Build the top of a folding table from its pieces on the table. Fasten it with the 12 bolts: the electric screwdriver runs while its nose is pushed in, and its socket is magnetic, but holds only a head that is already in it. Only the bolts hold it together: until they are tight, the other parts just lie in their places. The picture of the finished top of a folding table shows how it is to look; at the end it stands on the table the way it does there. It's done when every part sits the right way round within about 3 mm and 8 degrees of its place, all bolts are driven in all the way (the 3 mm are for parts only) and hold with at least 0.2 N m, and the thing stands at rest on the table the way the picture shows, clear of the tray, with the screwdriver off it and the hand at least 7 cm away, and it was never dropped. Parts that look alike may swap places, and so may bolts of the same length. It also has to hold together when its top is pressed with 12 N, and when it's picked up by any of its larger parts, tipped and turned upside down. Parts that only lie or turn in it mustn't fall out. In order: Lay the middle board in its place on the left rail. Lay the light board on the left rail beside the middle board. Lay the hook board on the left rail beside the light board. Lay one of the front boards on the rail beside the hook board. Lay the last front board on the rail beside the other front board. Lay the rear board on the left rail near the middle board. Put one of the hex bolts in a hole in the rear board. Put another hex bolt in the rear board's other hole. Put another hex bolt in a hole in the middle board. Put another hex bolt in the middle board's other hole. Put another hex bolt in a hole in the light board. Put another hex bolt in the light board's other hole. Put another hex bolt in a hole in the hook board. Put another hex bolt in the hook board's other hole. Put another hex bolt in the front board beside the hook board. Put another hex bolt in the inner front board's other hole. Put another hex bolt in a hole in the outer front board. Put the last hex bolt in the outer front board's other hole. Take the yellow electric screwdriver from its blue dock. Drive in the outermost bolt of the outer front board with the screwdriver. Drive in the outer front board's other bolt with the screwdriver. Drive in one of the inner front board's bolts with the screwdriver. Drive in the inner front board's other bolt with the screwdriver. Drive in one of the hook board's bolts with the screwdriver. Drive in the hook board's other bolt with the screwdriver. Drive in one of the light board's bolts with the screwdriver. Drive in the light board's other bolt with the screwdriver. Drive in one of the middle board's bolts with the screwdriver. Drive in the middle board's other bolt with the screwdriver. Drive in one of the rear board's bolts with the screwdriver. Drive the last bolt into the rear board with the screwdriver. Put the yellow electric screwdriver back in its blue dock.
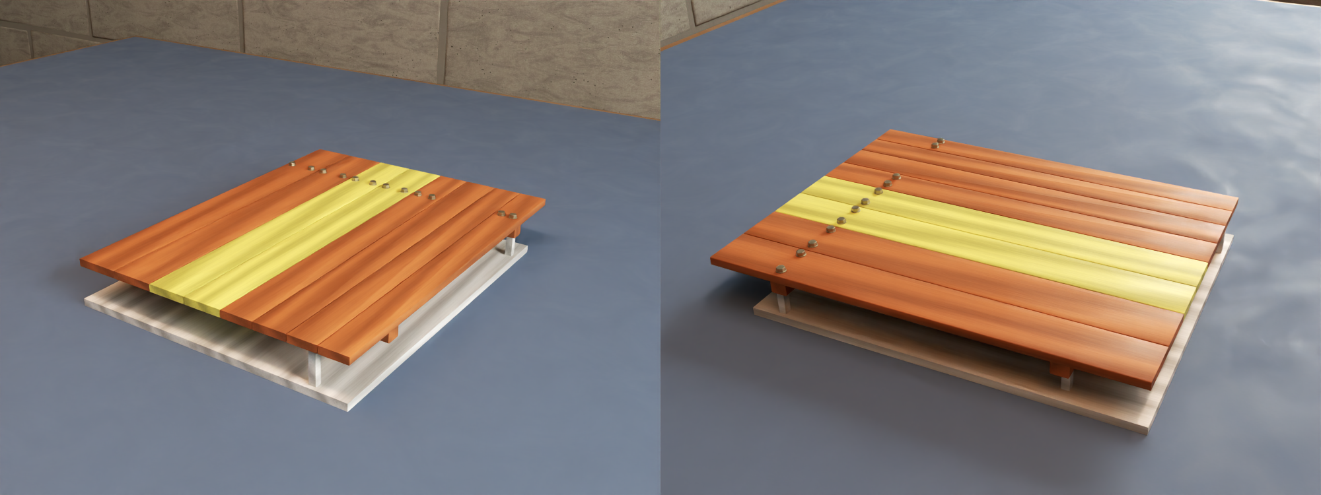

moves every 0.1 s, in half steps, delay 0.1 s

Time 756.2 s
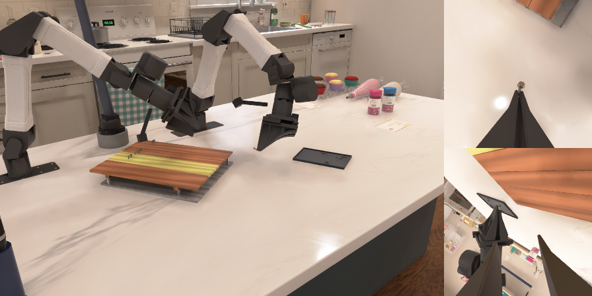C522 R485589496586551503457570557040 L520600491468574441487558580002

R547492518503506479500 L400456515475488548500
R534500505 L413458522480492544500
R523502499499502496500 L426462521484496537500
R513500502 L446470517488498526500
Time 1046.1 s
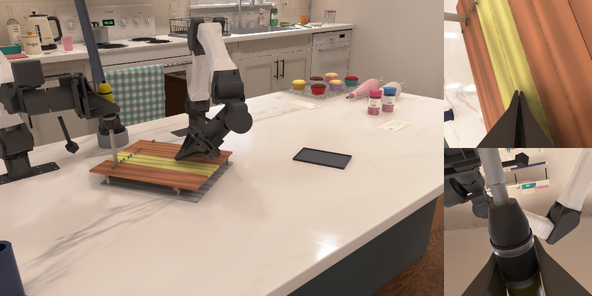C522 R436567477590499544456501590031 L467602481425562477552577537002

R497494503
R496494501
R499496498
R502496496499500498500
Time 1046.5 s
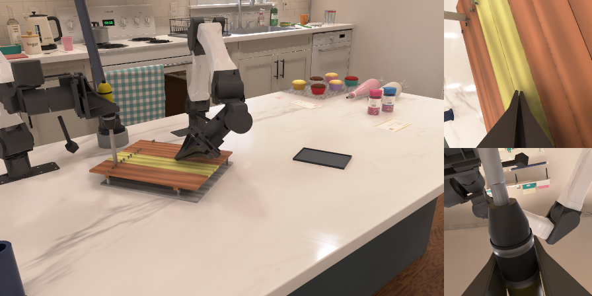C522 R435567478590499544456501590031 L467602481425562477552577537002

R502494493
R505494493
R509494498497500497500
R505494503
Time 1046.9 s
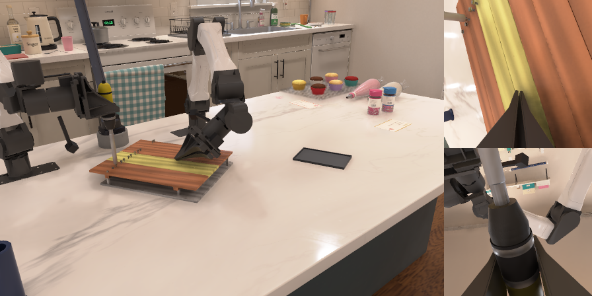C522 R436567477590499544456501590031 L467602481425562477552577537002

R501492504
R500492506
R500492500
R500492497
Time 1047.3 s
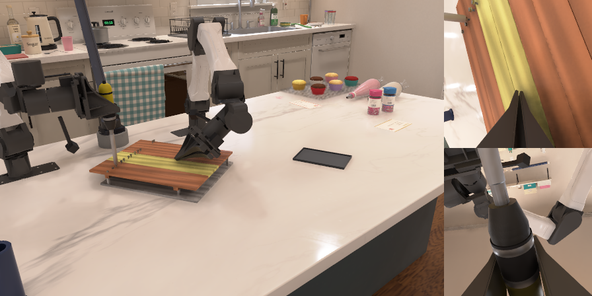C522 R436567477590500543457501590031 L467602481425562477552577537002

hold
hold
hold
hold
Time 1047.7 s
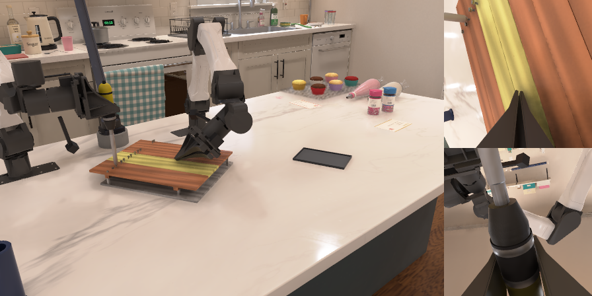C522 R436567477590499543457501590031 L467602481425562477552577537002

hold
hold
hold
hold
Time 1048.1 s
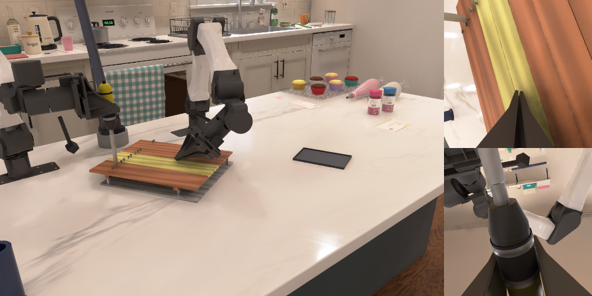C522 R436567477590499543457501590031 L467602481425562477552577537002

hold
hold
hold
hold
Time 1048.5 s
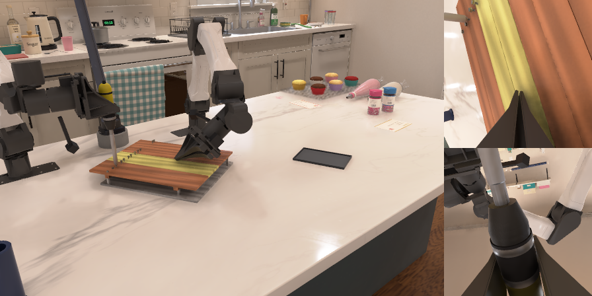C522 R436567477590499543457501590031 L467602481425562477552577537002

R499494498
R496494501
R499494498
R503492497
